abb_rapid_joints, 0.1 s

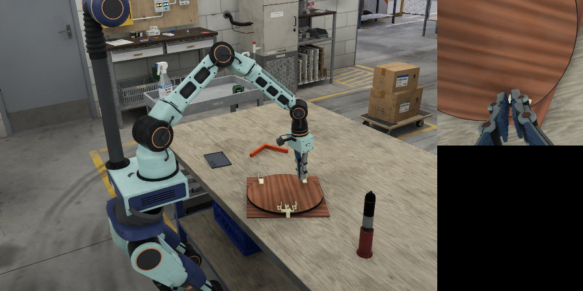R joints -14 51 -33 91 39 45 144, 592 -81 820, 8 0 -100, 0 100 0, 6. Torso joints 331. Base. Camera -314 -1274 1635, 38 83 -41, 90 -44 -6
MoveAbsJ [-14.1,51.0,-33.3,91.2,38.6,44.8,144.0], vmax, fine, tool0;
g_MoveTo 6.4;
Set_torso [330.8];
Set_base [0.0,0.0,0.0];

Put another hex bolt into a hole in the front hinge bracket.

MoveAbsJ [-13.5,52.1,-32.7,90.6,39.2,44.1,143.6], vmax, fine, tool0;
g_MoveTo 7.0;
